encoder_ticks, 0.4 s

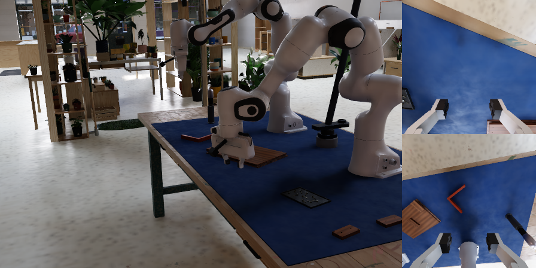R joints 0 -1 -10 120 0 61 0, 591 -454 330, 0 0 -100, -17 -99 0, 50. L joints -30 31 38 123 -34 39 -128, 603 280 86, -5 4 -100, 34 -94 -5, 59. Camera 1181 1678 610, -30 -92 -26, -95 32 -3
2048,2034,1934,3418,2048,2742,2044,50,1707,2405,2477,3450,1661,2493,586,59

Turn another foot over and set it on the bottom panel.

2048,2034,1934,3418,2047,2743,2045,50,1610,2401,2463,3442,1677,2508,455,56
